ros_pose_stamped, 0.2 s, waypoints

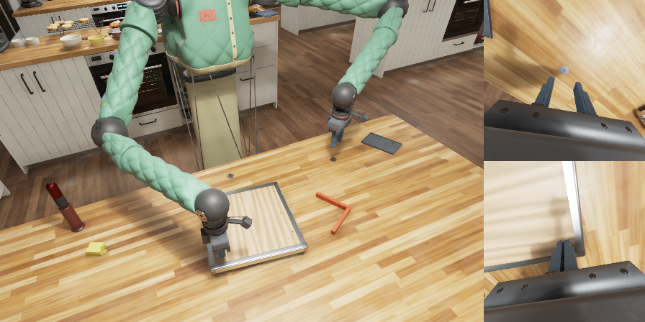R 874 -277 55, 0 0 -100, 99 -12 -1, 3. L 600 315 95, 0 0 -100, 46 -89 0, 38. Base. Camera 1390 -357 821, -74 24 -63, 36 93 -7
right_pose: {position: {x: 0.8739, y: -0.2769, z: 0.0551}, orientation: {x: -0.749, y: -0.662, z: 0.001, w: 0.003}}
right_gripper: {position: 0.0032}
left_pose: {position: {x: 0.6001, y: 0.3149, z: 0.0951}, orientation: {x: -0.972, y: -0.235, z: 0.000, w: 0.002}}
left_gripper: {position: 0.0381}
base: {forward: 0.0000, left: 0.0000, turn_left: 0.000}

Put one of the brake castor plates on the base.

right_pose: {position: {x: 0.8738, y: -0.2777, z: 0.0501}, orientation: {x: -0.753, y: -0.658, z: 0.001, w: 0.004}}
right_gripper: {position: 0.0001}
left_pose: {position: {x: 0.6002, y: 0.3152, z: 0.0949}, orientation: {x: -0.972, y: -0.235, z: 0.000, w: 0.003}}
base: {forward: 0.0000, left: 0.0003, turn_left: 0.000}
